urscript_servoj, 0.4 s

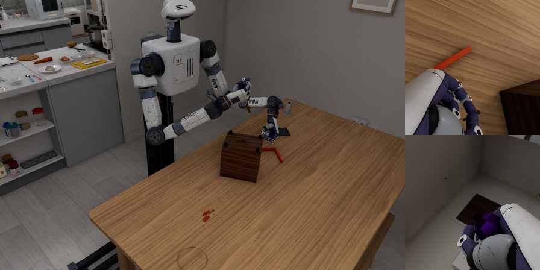R joints 20 8 -33 112 104 -15 22, 480 88 473, -17 87 47, 97 7 22, 0, tips 35 65 102, 20 37 68, 6 36 68, -9 31 65, -21 30 63. L joints 17 13 9 88 45 -93 48, 541 215 103, -18 -85 -50, -70 -25 67, 0, tips 18 -41 105, 19 -54 107, 7 -45 63, -10 -43 56, -22 -41 51. Torso joints 760. Base. Camera 1315 -1131 1065, -57 62 -53, 73 69 2
servoj([0.3420, 0.1319, -0.5780, 1.9530, 1.8175, -0.2585, 0.3828]) # right
rq_move(255) # right
set_thumb([0.035, 0.065, 0.102]) # right
set_index([0.020, 0.037, 0.068]) # right
set_middle([0.006, 0.036, 0.068]) # right
set_ring([-0.009, 0.031, 0.065]) # right
set_little([-0.021, 0.030, 0.063]) # right
servoj([0.2948, 0.2263, 0.1605, 1.5328, 0.7830, -1.6205, 0.8312]) # left
rq_move(255) # left
set_thumb([0.018, -0.041, 0.105]) # left
set_index([0.019, -0.054, 0.107]) # left
set_middle([0.007, -0.045, 0.063]) # left
set_ring([-0.010, -0.043, 0.056]) # left
set_little([-0.022, -0.041, 0.051]) # left
set_torso([0.760])
set_base([0.000, 0.000, 0.0000])

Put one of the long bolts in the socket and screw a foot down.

servoj([0.3479, 0.1388, -0.5827, 1.9557, 1.8124, -0.2529, 0.3921]) # right
set_thumb([0.034, 0.070, 0.099]) # right
set_index([0.021, 0.046, 0.057]) # right
set_middle([0.005, 0.045, 0.057]) # right
set_ring([-0.010, 0.043, 0.052]) # right
set_little([-0.022, 0.038, 0.045]) # right
servoj([0.2755, 0.2169, 0.1750, 1.5230, 1.1099, -1.6065, 0.6467]) # left
rq_move(254) # left
set_thumb([0.019, -0.044, 0.104]) # left
set_index([0.020, -0.051, 0.106]) # left
set_middle([0.007, -0.044, 0.063]) # left
set_little([-0.021, -0.041, 0.052]) # left
set_base([0.000, 0.000, -0.0001])
